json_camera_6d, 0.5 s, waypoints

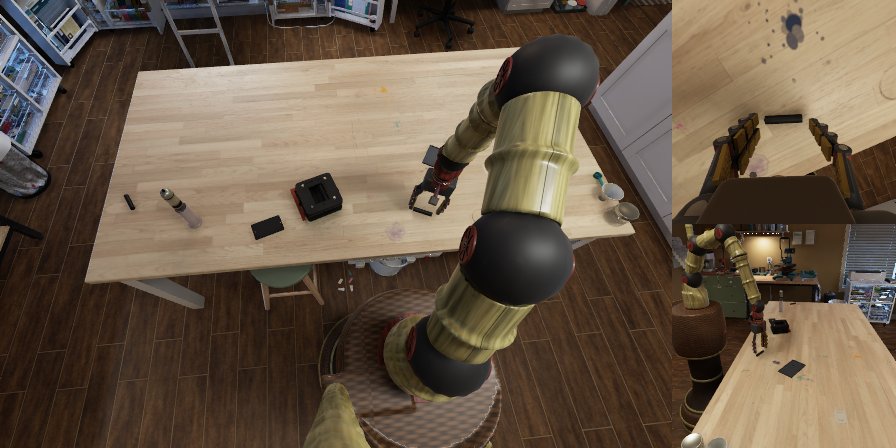R 314 -62 1051, 0 43 90, 93 32 -16, 80. Base. Camera 980, 0 -42 -91
{"arm": {"position": [0.314, -0.062, 1.051], "rotation": [0.359, -0.845, 0.397, 0.933, 0.324, -0.155], "gripper": 0.080}, "base": [0.000, 0.000, 0.000]}

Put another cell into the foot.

{"arm": {"position": [0.311, -0.049, 1.063], "rotation": [0.352, -0.848, 0.396, 0.936, 0.314, -0.160], "gripper": 0.080}, "base": [0.000, 0.000, 0.000]}
